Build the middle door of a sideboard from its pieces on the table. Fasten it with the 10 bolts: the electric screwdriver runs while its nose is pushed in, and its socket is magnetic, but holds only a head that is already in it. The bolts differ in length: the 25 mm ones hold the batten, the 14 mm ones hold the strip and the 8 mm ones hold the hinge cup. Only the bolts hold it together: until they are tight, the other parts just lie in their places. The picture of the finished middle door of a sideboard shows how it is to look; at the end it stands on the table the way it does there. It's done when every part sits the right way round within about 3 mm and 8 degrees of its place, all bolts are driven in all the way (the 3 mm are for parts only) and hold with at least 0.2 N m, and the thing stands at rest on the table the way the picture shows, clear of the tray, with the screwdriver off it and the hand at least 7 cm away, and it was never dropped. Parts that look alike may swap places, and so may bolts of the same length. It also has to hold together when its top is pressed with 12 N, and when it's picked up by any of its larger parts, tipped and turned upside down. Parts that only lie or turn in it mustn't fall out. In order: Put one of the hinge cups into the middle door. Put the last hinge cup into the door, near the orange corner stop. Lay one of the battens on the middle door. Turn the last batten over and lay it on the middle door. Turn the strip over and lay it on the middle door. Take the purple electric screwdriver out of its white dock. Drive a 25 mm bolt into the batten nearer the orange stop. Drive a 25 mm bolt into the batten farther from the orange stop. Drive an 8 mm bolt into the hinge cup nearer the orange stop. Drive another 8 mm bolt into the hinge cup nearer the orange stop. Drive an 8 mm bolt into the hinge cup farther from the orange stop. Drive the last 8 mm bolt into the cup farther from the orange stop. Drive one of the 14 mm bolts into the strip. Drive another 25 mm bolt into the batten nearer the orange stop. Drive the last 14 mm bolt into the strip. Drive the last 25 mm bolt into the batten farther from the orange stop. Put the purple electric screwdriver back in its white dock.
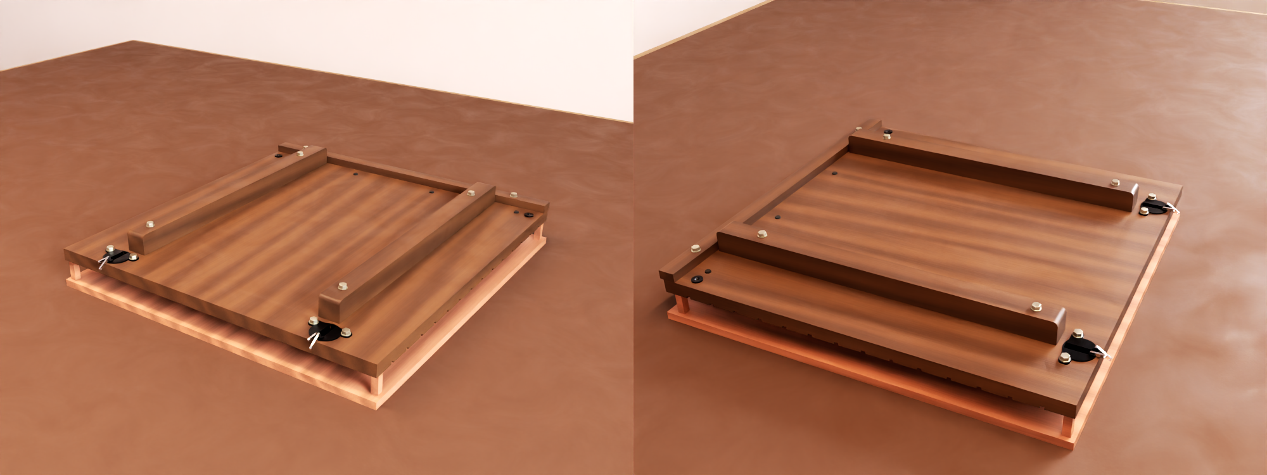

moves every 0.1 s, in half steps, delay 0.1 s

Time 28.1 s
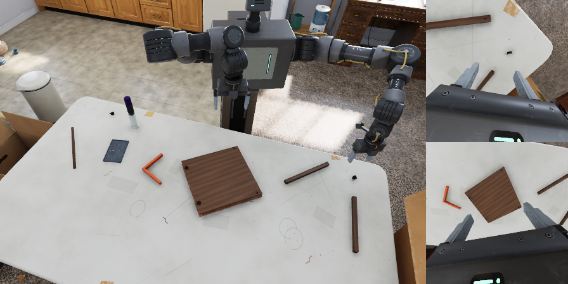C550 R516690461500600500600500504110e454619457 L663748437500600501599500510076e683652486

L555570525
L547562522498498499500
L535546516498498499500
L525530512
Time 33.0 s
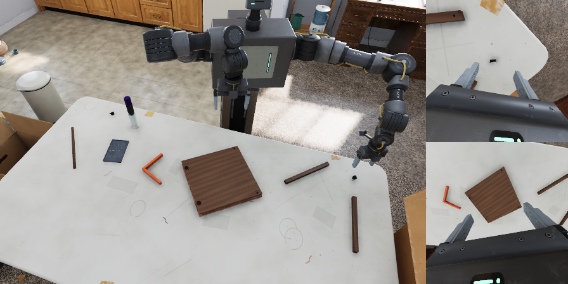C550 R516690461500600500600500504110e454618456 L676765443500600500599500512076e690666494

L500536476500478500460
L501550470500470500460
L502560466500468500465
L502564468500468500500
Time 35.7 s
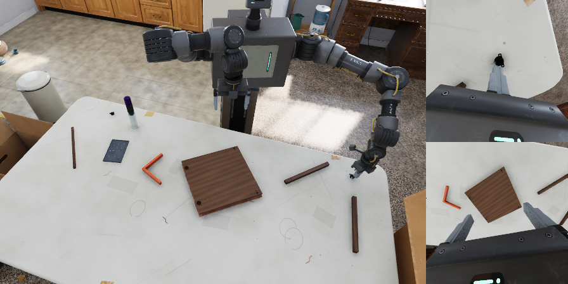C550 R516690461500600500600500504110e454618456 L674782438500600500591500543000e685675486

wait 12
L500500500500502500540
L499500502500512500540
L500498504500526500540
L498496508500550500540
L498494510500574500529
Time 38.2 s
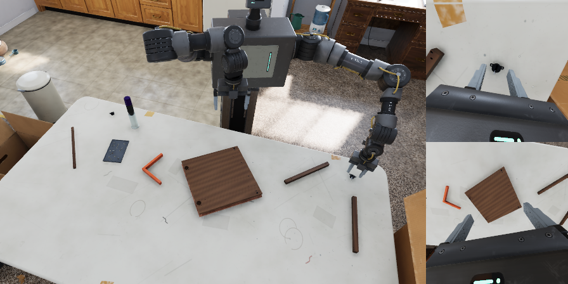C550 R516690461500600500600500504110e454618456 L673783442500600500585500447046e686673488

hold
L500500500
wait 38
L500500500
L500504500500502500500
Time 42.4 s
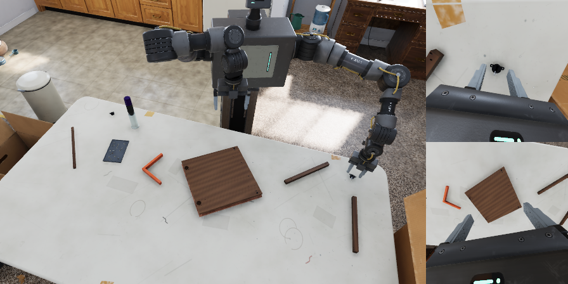C550 R516690461500600500600500504110e454618456 L673783442500600500585500447046e686674488

L500506500500504500500
L501508503500506500500e499512502
Re498502504 L501510503500506500500
L503512503501506498500
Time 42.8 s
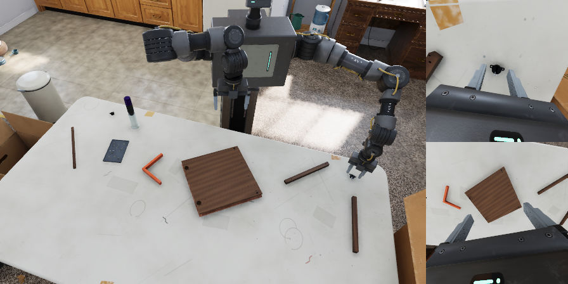C550 R516690461500600500600500504110e454617456 L673784443500600500583500444046e685675488

L501512503
L498506499500502500500
L497510501
L500508500
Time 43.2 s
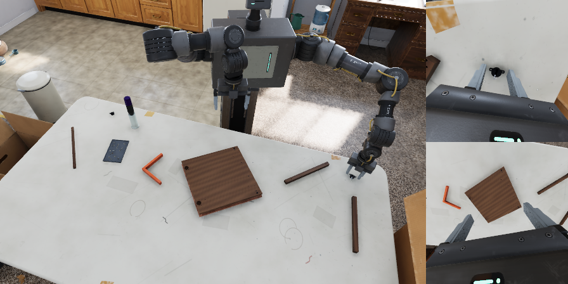C550 R516690461500600500600500503110e454618456 L673787443500600501582500442046e685677488

L502508501
L502508501
L500506500
L498504499
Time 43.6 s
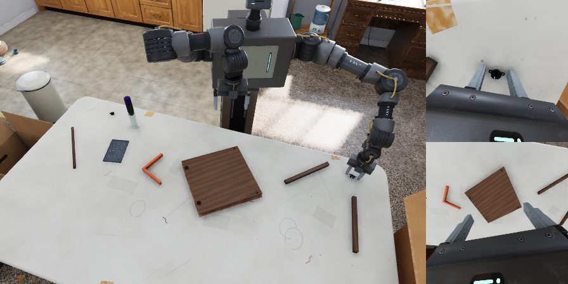C550 R516690461500600500600500504110e454618456 L674789443500600501582500442046e685678487

L498504499
L500500500
hold
hold
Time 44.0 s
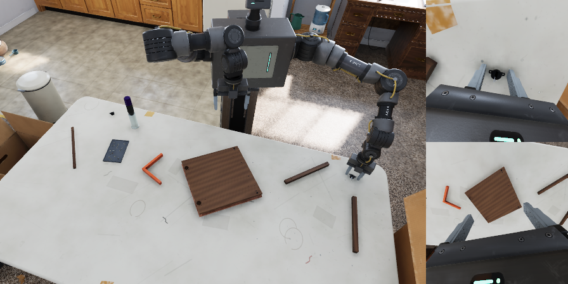C550 R516690461500600500600500504110e454618456 L674789443500600501582500442046e685679487

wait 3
L498498499
L498494499
L500492500500500500492
hold
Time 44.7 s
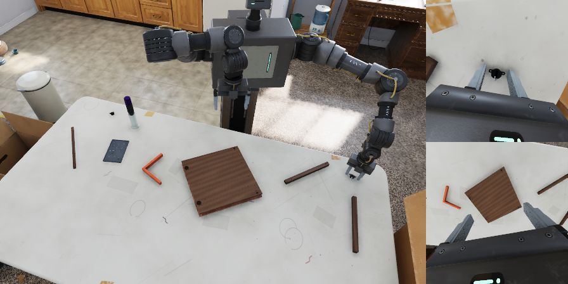C550 R516690461500600500600500504110e454618456 L673788443500600501582500442046e685678487

hold
L500500500500500500492
hold
L500500500500500500492
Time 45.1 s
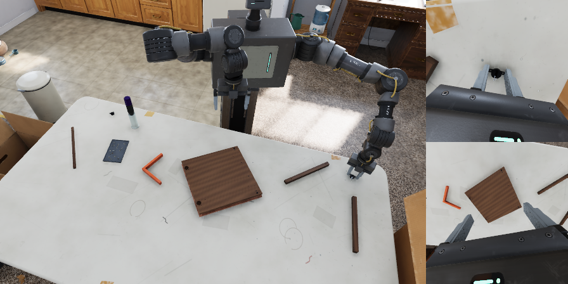C550 R516690461500600500600500504110e454618456 L674788443500600501582500442034e685678488

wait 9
L499492502
L497480501
L497458501
L496438500
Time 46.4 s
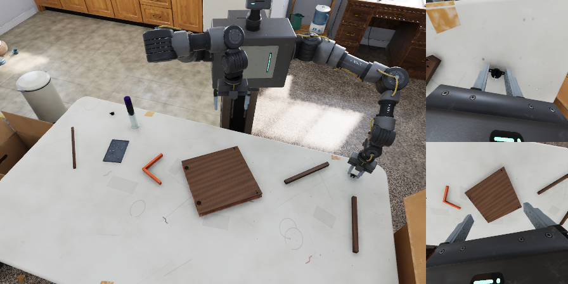C550 R516690461500600500600500504110e454618456 L673785443500600501582500442034e686677488

L487428500500504500500
L471430502500506500500
L446444504500510500500
L424462503502514501500e488478479
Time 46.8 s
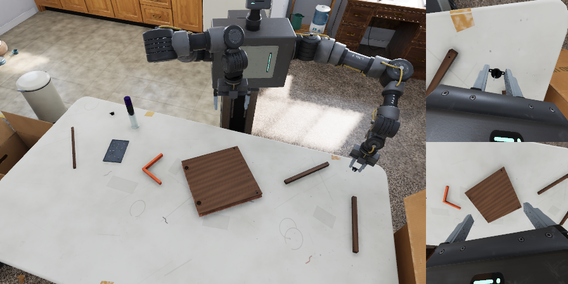C550 R516690461500600500600500504110e454618456 L669771443501600500580499440034e688671492

L409476502502518501500
L406484503502518501500
L403484506500518500500
L400482507500518500500e463490450
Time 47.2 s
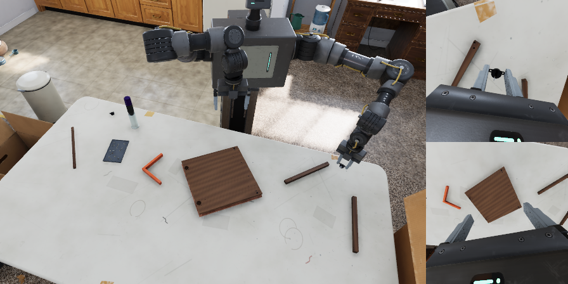C550 R516690461500600500600500504110e454618456 L651766444500600500572500430034e685668486

L402482503500518500500
L411486501502518501500
L433492502502514501500
L455494502500508500500
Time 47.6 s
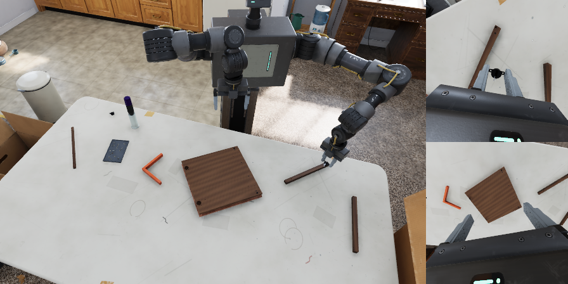C550 R515690461500600500600500504110e454617456 L631763444501600501562500422034e677666475

L477496503499504502500
hold
hold
hold
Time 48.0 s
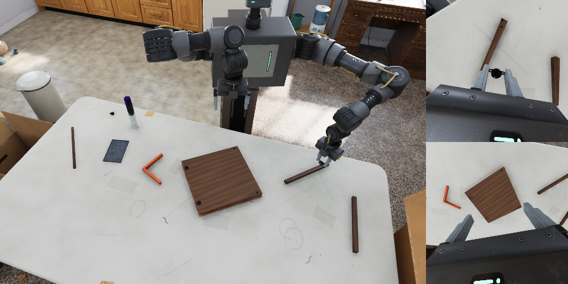C550 R516690461500600500600500504110e454617456 L627762445500600500560500420034e674666472

hold
B500500499
R497500503 L496500498 B500500493
R489500504500504500500 L487498490500504500500 B500500481
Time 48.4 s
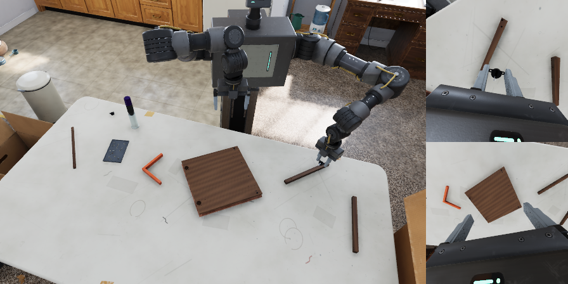C550 R515690461500600500600500503110e454617456 L627762444500600500560500420034e674666472

R475500506500508500500 L470498480501508498500 B500500468
R463500509500510500500 L456498471501510498500 B500500456
R457500511500510500500 L450498470501510498500 B500500446
R463500514500510500500 L452498476498510499500 B500500437
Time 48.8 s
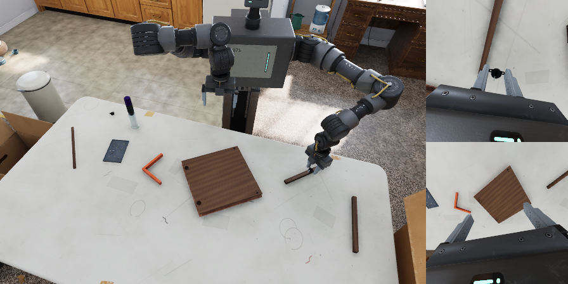C550 R501690466500600500599500487110e442618465 L609762432500600501547500412034e661666457

R473500516500510500500 L459498483498510499500 B500500432
R482498516500508500500 L468500488499508502500 B500500427
R487498514500506500500 L475500493499506502500 B500500424
R489500510500504500500 L480500495 B500500422
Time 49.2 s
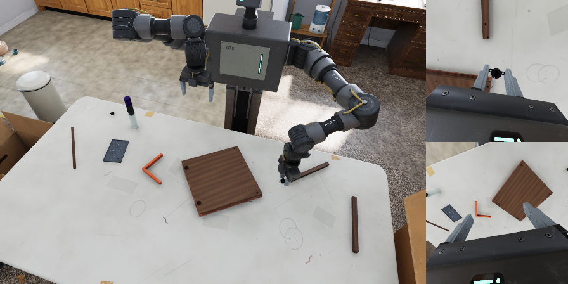C550 R479690480500600500592500461110e421618490 L573762418500600500521500402034e630667431

R492500507 L487498499 B500500424
R499500502 L498498499 B500500428
R506498496500498500500 L511498501 B500500434
R511498490500496500500 L524500500500496500500 B500500442
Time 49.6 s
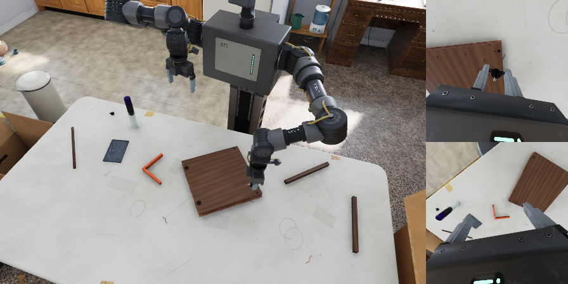C550 R462690497501600500580500440110e408618521 L540762415501600500498500400034e598667414

R516500483500494500500 L533500500500494500500 B500500451
R517500477500492500500 L538500498500492500500 B500500463
R517500473500490500500 L546500497500492500500e542494499 B500500475
R520500470500490500500 L553500496502490501500 B500500487
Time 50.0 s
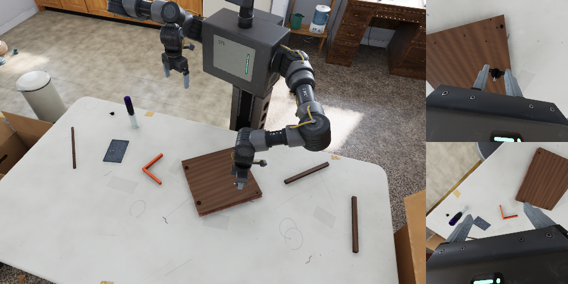C550 R458690504501600500575499434110e406618537 L528762415501600499489500401034e582667407

R523500469500490500500 L553500496502490501500
R521498472500490500500 L548502496500490500500
R514498480 L534502498500492500500
R504500491500496500500 L518500499
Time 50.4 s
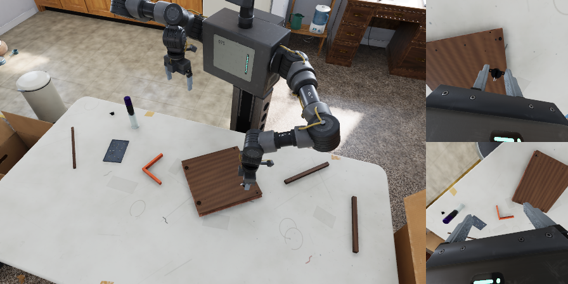C550 R462690499501600500579500438110e410618534 L536762414500600500494500400034e588666406

R501502498 L505498502
hold
hold
hold
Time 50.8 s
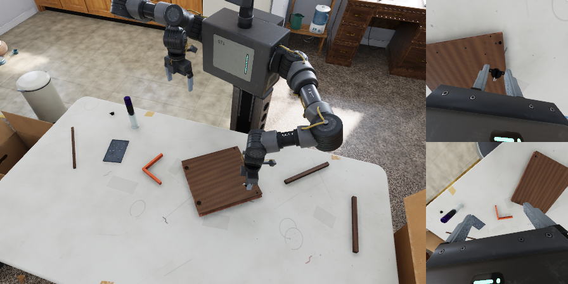C550 R462690498501600500579499439110e411618533 L537762415500600500495500400034e591666406

hold
hold
hold
hold
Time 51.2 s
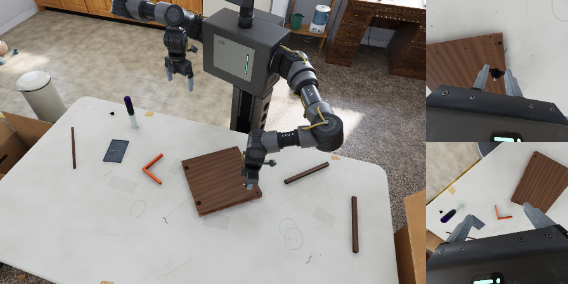C550 R462690498501600500579499439110e411618533 L538762415500600500495500400034e591666406

L500496500
L497488501
L486480498500498500500
L468478494500494500500
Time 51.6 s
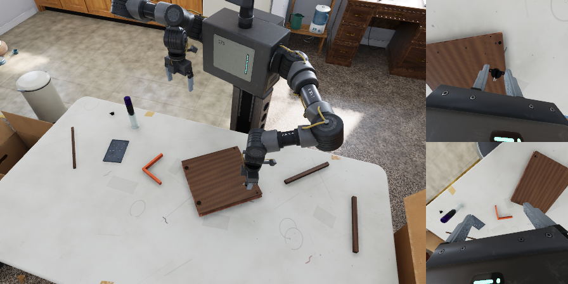C550 R462690498501600500579500439110e411618533 L537760415500600500495500400034e591666406

L446488488500490500500
L424502483500486500500
L411512479500484500500
L401516477500484500500
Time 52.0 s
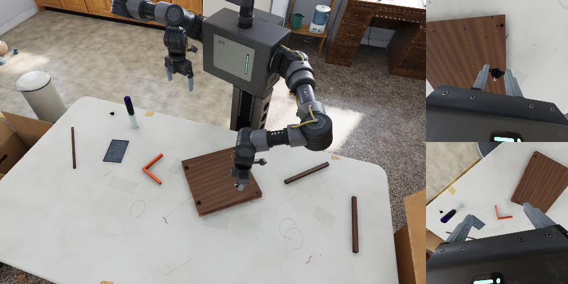C550 R462690498501600500579500439110e411618533 L525759412500600501504501400034e582665406

L399520476498484499500
L399522476497482501500e399514518
L401522477497482501500
L401522477499482502500
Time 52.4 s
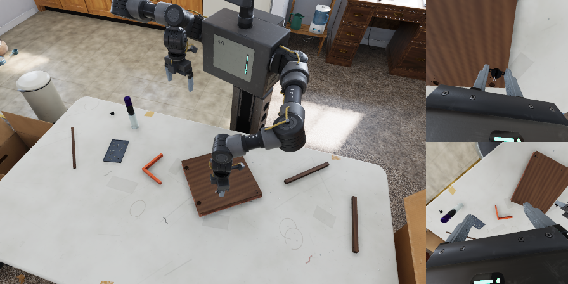C550 R462690498501600500579500439110e411618533 L504763406501600500516500401034e561668408

L401524477499484502500
L405524476497484501500
L419526480498486499500
L438528487498488499500
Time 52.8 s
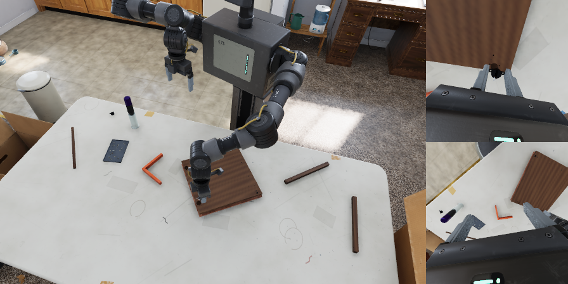C550 R462690498501600500579500439110e411618533 L484768402501600501528500404034e539674416

L462528491
L485522495499498502500
L497514497
L501506498
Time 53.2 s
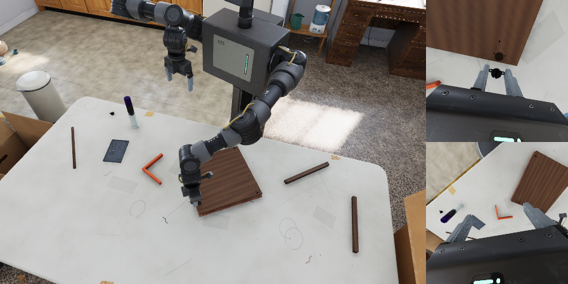C550 R462690498501600500579499439110e411618533 L477774400501600501532500405034e527679424

hold
hold
hold
hold
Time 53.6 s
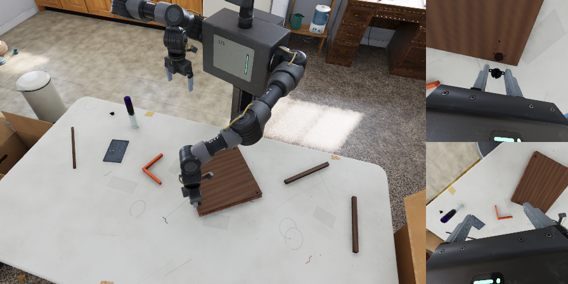C550 R462690498501600500579499439110e411618533 L477774400500600500532500405034e527680424

L503500499
hold
hold
hold
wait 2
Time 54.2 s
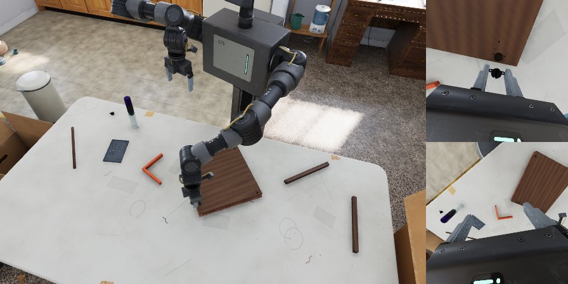C550 R462690498501600500579499439110e411618533 L477774400500600500532500405034e527680424

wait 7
L502502501
L507504503500498500500
L516508507
L526512510500498500500
L528516511
